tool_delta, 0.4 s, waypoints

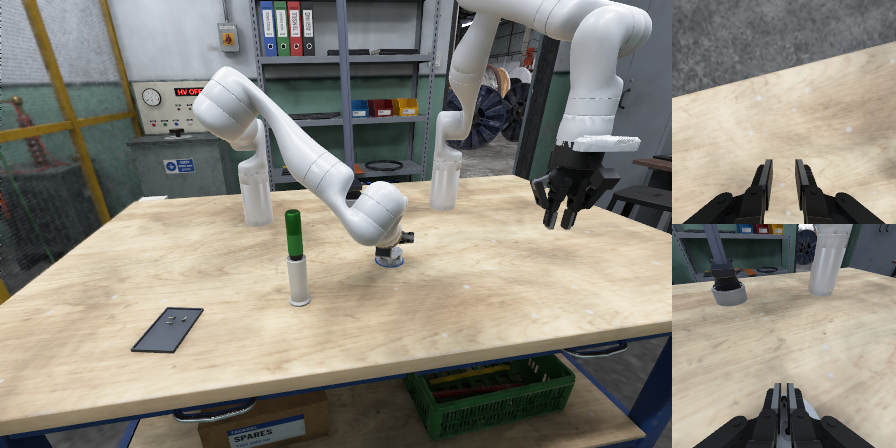R 126 360 714, 23 56 80, 96 -1 -26, 6. L 433 244 567, 0 100 0, -100 0 8, 24. Camera 415, -1 40 92, 100 2 0

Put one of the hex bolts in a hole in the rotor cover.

R497500502500510500495 L500500500
